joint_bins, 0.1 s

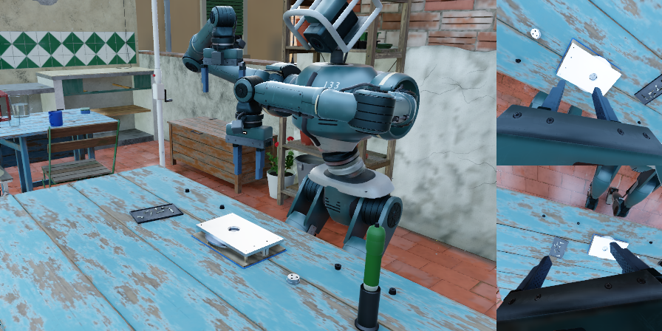R joints 120 56 -74 122 -52 113 -130, 292 -217 392, 0 0 -100, -44 90 0, 110. L joints 97 25 -88 103 -83 93 -85, 420 52 222, 1 0 -100, 30 -96 0, 52. Torso joints 357. Base. Camera 1112 856 567, -62 -72 -30, -76 65 1

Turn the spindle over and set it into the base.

128 128 128 128 128 128 128 255 123 140 125 135 122 124 132 120 128 128 128 128
